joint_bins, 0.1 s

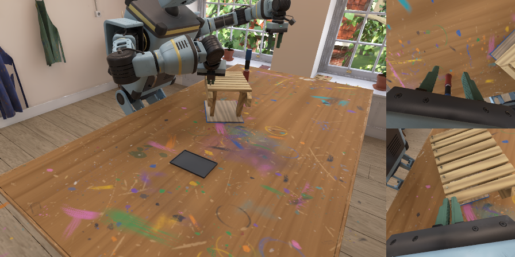R joints 115 48 -78 103 -56 82 116, 448 -134 209, -31 54 -78, 87 50 0, 6. L joints 141 60 -93 89 101 -105 1, 521 400 282, 0 -1 -100, -49 -87 0, 52. Torso joints 367. Base. Camera 974 -1011 563, -50 71 -50, 81 58 2

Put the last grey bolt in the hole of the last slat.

127 128 128 129 127 127 128 0 128 128 128 128 128 128 128 120 128 128 128 128
